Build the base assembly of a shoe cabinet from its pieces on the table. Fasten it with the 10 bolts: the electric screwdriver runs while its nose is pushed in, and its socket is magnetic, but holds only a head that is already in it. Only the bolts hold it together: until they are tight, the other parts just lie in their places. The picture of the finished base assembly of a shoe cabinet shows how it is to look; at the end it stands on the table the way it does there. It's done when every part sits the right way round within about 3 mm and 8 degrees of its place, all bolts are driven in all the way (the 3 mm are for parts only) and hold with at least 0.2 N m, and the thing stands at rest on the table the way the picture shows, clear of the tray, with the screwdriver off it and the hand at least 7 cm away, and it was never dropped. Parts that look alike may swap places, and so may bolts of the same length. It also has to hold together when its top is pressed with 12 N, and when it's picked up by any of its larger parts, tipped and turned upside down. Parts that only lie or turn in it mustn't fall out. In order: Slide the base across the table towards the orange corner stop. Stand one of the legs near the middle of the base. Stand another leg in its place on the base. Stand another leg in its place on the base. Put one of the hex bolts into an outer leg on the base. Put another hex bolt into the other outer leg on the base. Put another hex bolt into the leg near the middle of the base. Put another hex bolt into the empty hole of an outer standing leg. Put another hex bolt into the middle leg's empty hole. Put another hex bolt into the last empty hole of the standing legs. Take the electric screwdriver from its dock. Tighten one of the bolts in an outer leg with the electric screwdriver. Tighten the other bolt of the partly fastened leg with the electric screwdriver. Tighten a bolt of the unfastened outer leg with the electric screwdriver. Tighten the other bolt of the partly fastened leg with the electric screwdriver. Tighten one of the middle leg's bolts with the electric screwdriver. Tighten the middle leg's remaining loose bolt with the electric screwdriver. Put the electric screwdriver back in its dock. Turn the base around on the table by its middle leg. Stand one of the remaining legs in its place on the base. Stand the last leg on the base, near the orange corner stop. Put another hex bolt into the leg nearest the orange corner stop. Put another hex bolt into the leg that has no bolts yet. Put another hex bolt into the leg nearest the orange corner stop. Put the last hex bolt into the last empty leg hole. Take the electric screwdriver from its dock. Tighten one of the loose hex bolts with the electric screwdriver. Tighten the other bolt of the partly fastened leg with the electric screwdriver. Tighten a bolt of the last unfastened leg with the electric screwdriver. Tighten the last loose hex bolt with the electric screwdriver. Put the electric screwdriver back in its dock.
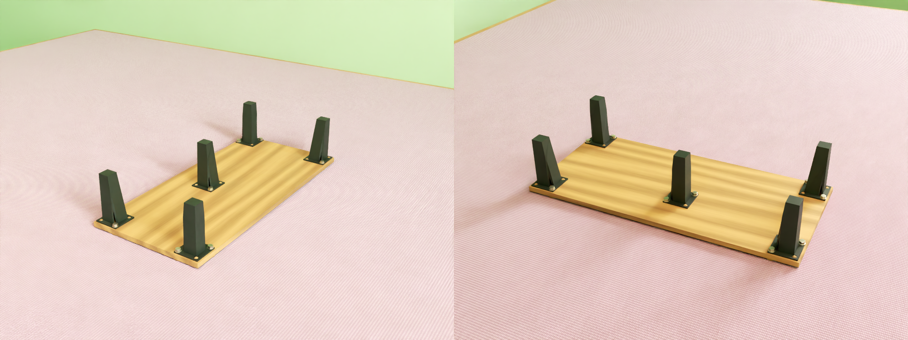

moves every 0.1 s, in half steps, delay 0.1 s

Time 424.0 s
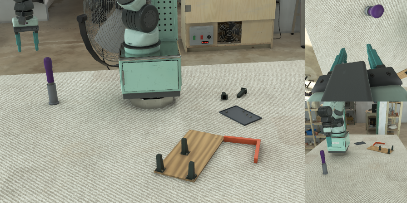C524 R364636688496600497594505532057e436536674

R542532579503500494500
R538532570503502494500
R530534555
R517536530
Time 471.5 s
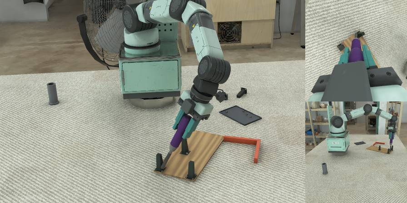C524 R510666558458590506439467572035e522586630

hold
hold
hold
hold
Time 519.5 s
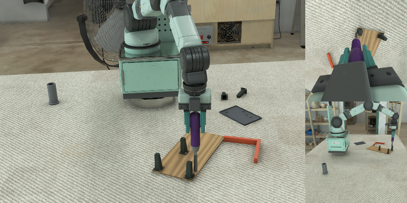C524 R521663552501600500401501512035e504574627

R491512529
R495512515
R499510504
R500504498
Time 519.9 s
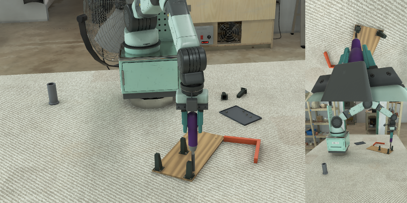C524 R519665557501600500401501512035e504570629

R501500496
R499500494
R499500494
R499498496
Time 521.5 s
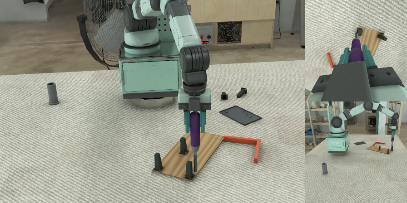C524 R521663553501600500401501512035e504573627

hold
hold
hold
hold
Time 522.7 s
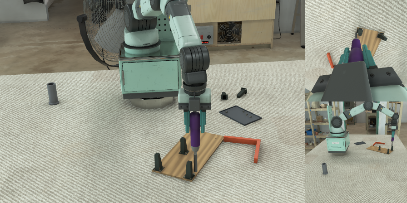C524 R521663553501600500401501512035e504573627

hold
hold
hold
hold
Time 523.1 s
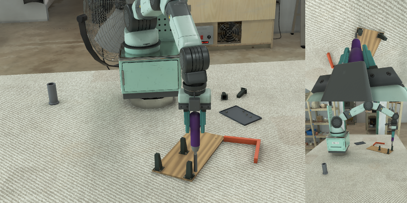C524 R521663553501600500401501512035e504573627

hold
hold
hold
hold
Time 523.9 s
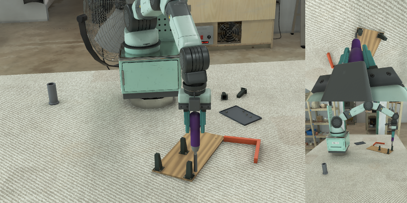C524 R521663553501600500401501512035e504573627

hold
hold
hold
hold
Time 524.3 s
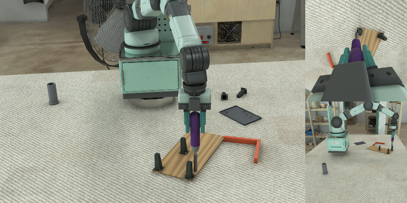C524 R521663553501600500401501512035e504573627

hold
hold
hold
hold
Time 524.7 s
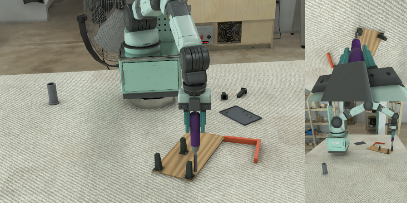C524 R521663553501600500401501512035e504573627

hold
hold
hold
R498500502
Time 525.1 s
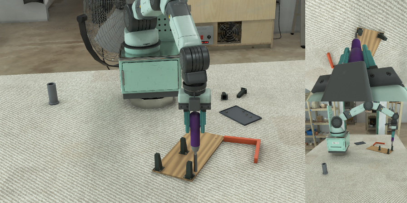C524 R521663553501600500401501512035e504573627

R495502503
R491504504
R491504504
R495504503
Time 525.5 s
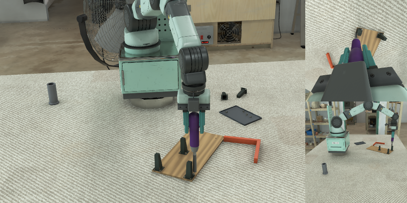C524 R520663553501600500401501511035e503573627

R500504500
R500504500
R500504500
R500504500
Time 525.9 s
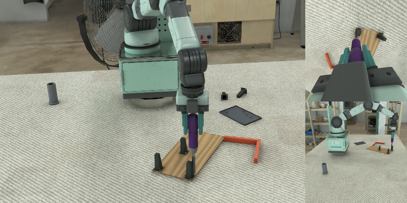C524 R519665553501600500401501512035e503573627

R500504500
hold
R500502502
R500498500
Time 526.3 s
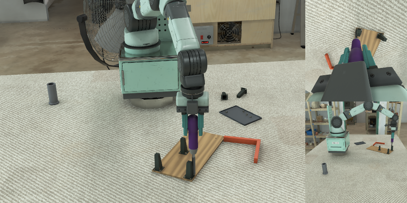C524 R519665553501600500401501512035e503573627

hold
hold
hold
hold
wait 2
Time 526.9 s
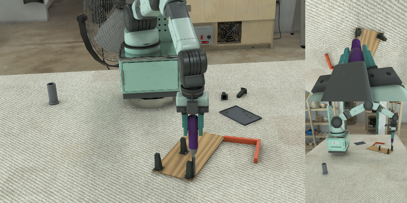C524 R519665554501600500401501512035e503573627

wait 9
R500500500
hold
R500502500
R500504502
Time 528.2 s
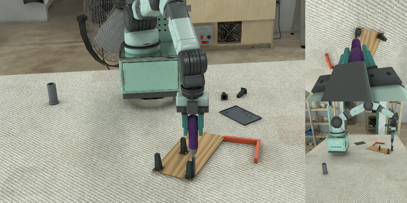C524 R519665553501600500401501512035e503573627

hold
R500506502
R500508500
hold
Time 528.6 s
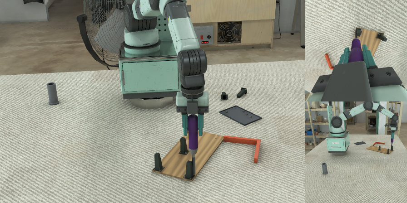C524 R519666554501600500401501512035e503573627

R500508500
R500508502
R500510502
R500510500
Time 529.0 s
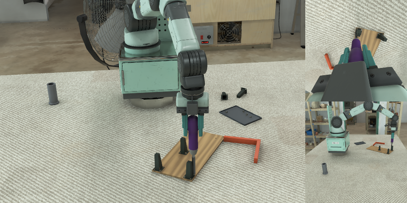C524 R519666554501600500401501512035e503574627

hold
R500508500
hold
R500508502
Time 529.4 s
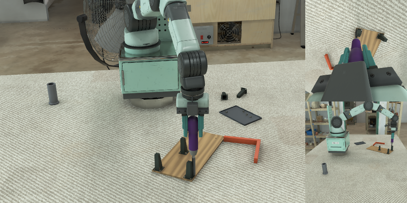C524 R519667553501600500401501512035e503574626

hold
hold
hold
hold
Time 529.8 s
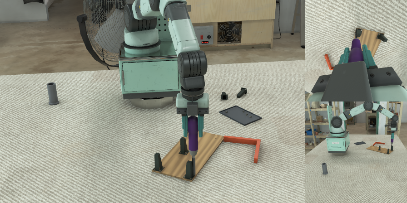C524 R519667554501600499401501512035e503574627

hold
hold
hold
hold
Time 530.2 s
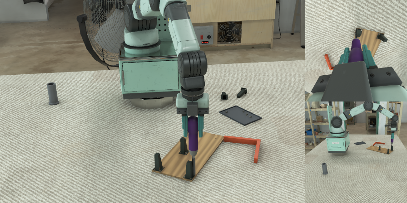C524 R519667554501600499401501512035e503574627

hold
hold
R500508500
hold
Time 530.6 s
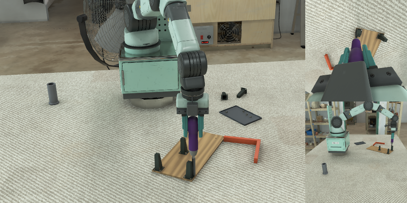C524 R519667554501600499401501512035e503574627

R500510500
hold
hold
R500508502
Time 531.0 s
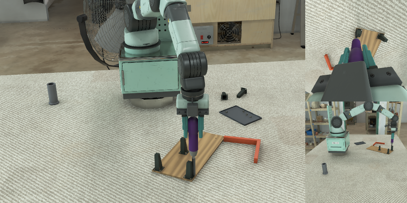C524 R519667553501600500401501512035e503575626

hold
R502510502
hold
hold
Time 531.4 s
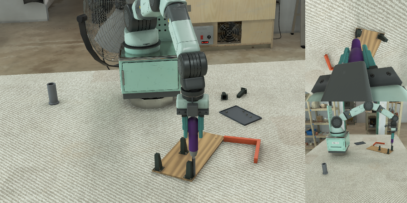C524 R519667554500600499401500512035e504574626

R500508502
hold
hold
hold
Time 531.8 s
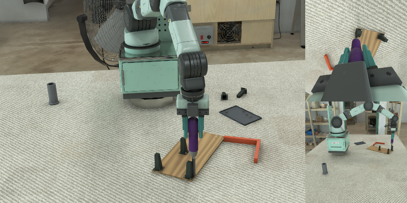C524 R519668554500600499401501511035e504574626

hold
hold
hold
hold
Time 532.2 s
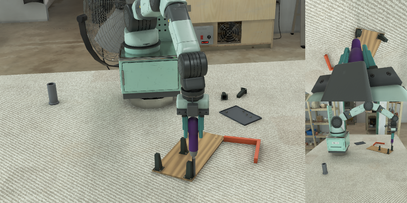C524 R519667554500600499401500511035e504574626

hold
hold
hold
hold
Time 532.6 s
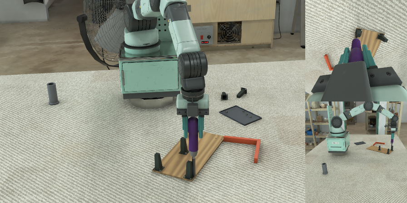C524 R519667554500600499401500511035e504574626

hold
hold
hold
R500504502
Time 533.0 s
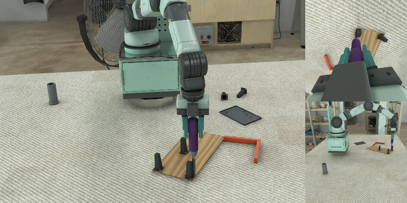C524 R519667554500600499401500511035e504574626

R500496502
R502494511494500501500
R507500530479500504500
R510502547468500506500
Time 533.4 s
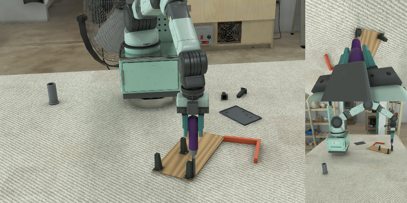C524 R520667555500600496401500512035e504572628

R508504554464500506500
R506508552464500506500
R506512552464500506500
R506508542471500505500
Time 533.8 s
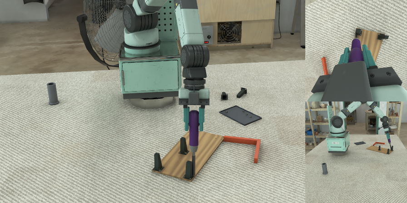C524 R521668565495594468401499512035e512557640

R501500525483500503500
R500490508
R504482501
R506480499
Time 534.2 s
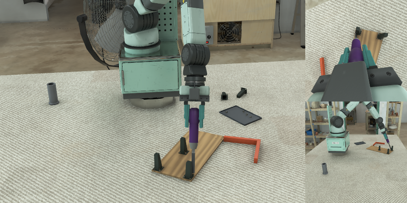C524 R521668570494590458401499512035e520554648

hold
R502494500
hold
R500498500498500500500
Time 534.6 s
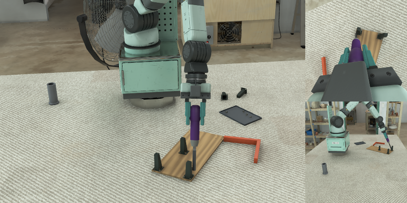C524 R522666570494590458401499512035e520553649

hold
hold
hold
hold
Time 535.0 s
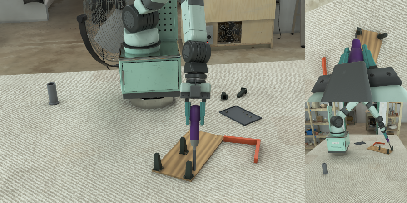C524 R522666570494590457401499512035e520553649

hold
hold
hold
hold
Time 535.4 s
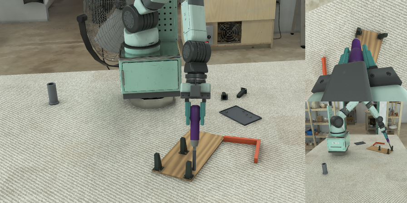C524 R522666570494590457401499512035e520553649

hold
hold
hold
hold
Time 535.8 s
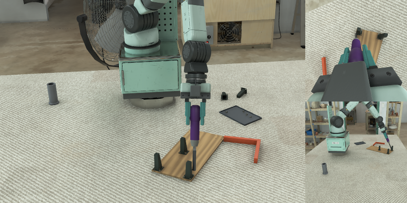C524 R522666570494590457401499512035e520553649

hold
hold
hold
hold
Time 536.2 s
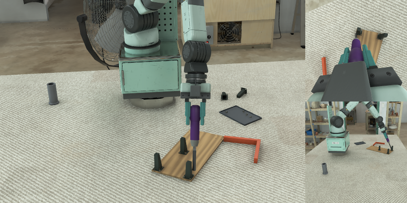C524 R522666570494590457401499512035e520553649

hold
hold
hold
hold
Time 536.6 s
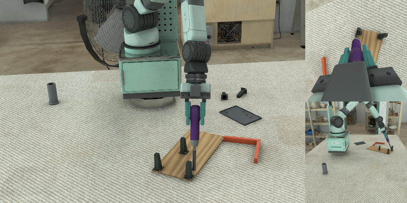C524 R522666570494590457401499512035e520553649

hold
hold
hold
hold
